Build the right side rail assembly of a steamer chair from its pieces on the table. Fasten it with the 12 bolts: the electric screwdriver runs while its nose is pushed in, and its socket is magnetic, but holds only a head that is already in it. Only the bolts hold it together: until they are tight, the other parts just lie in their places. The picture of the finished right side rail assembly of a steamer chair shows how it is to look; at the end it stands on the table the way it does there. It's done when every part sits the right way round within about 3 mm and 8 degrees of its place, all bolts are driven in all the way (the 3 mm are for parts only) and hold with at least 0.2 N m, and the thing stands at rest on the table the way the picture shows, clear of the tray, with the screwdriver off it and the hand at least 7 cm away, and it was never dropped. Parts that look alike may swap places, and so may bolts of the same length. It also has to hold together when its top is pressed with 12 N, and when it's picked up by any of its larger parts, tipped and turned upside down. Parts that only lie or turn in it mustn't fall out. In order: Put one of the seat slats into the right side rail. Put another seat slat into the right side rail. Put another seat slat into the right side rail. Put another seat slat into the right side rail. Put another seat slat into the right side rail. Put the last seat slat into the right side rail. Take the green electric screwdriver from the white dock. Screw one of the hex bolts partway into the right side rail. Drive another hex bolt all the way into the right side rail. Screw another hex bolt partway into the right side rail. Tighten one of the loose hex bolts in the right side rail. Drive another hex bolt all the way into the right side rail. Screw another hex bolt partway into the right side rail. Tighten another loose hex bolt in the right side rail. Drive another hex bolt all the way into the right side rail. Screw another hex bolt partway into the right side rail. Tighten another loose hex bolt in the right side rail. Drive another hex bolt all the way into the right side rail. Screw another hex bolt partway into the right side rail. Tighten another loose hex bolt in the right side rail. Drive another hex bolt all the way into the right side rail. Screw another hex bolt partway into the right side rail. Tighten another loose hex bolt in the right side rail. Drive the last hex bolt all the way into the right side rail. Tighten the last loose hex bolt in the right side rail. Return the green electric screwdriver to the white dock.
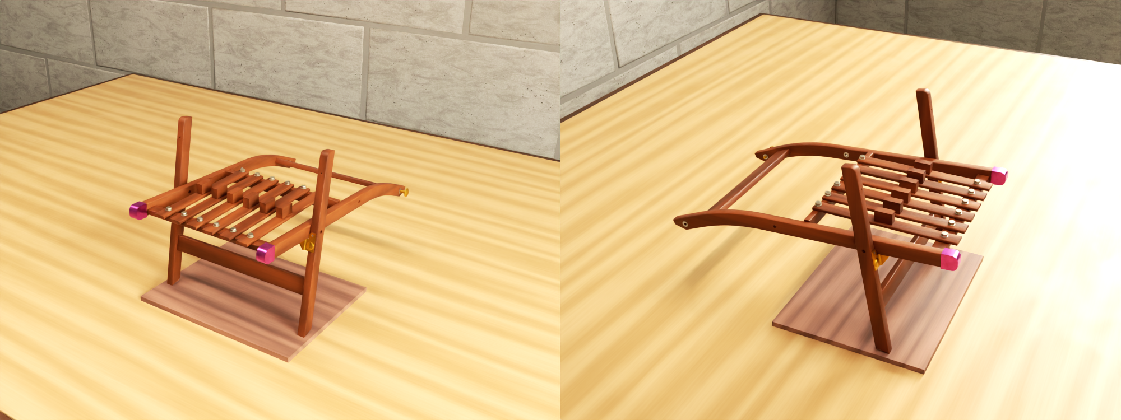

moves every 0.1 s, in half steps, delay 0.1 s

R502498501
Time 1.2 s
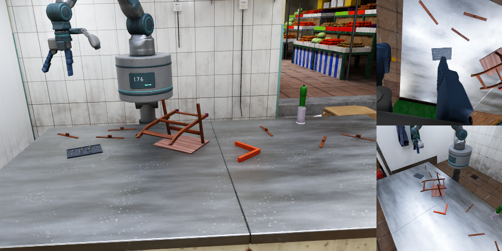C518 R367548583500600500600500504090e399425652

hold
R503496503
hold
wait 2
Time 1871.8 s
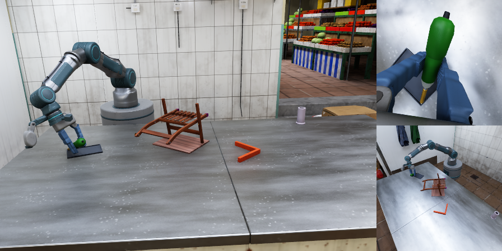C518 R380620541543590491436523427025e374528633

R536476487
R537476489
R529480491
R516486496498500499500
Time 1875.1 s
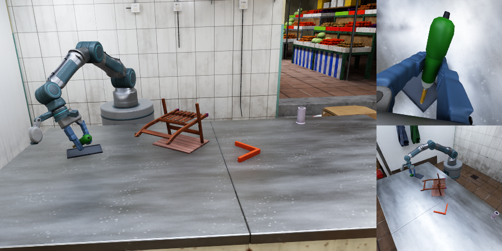C518 R387616538544589490436523426025e378527633

hold
hold
hold
hold
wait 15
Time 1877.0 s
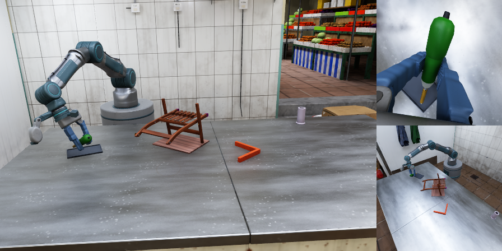C518 R387616538544589490436523426025e378527633

hold
hold
hold
hold
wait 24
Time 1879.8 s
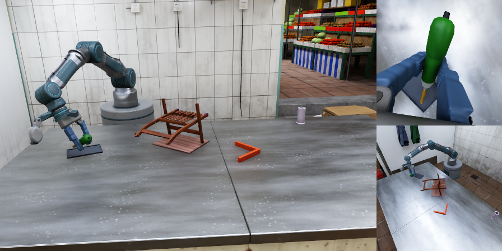C518 R387616538544589490436523426025e378527633

hold
hold
hold
hold
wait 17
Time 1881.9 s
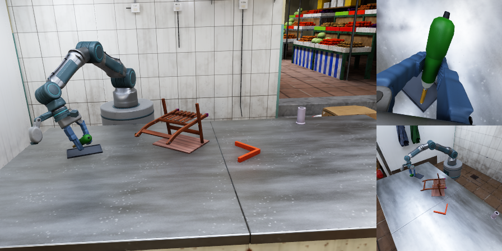C518 R387616538544589490436523426025e378527633

hold
hold
hold
hold
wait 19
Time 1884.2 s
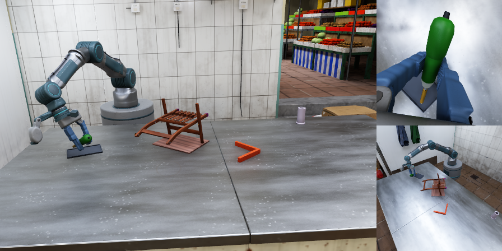C518 R387616538544589490436523426025e378527633

hold
hold
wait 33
R503496503
R516490507501496498500
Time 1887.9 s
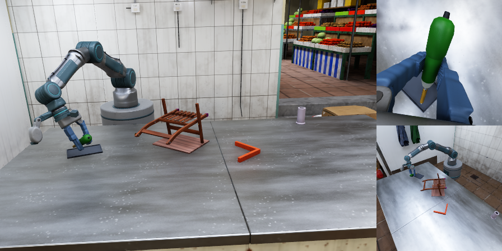C518 R387616538544589490436523426025e378527633

R534480513501492494500
R558466521501486487500
R577454529500482484500
R590448532500478482500
